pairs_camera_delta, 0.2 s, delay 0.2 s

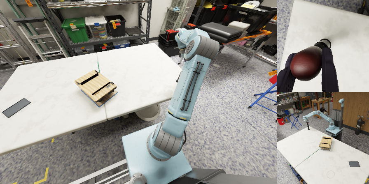R 377 -223 718, 38 82 44, -70 56 -45, 34. Base. Camera 637, 0 -62 -78

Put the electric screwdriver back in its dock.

position x=+0 y=+2 z=+2 rotation rx=+0.0 ry=+0.0 rz=-0.1 grip=-8 | base forward=+0 left=+0 turn_left=+0.0
